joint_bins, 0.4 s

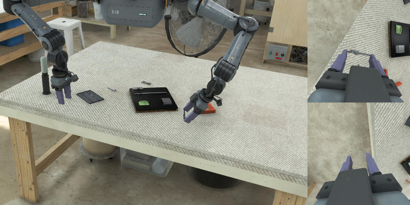R joints 84 49 -113 111 -65 -7 -105, 379 -243 923, -9 6 -99, -96 27 10, 44. L joints 31 71 -61 98 -63 13 28, 324 328 882, -15 -53 -83, -97 -11 24, 69. Torso joints 523. Base. Camera 1780 308 1663, -89 -9 -45, -12 99 6

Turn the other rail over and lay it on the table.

119 127 151 110 126 181 191 119 119 104 136 132 146 147 144 161 128 128 128 128
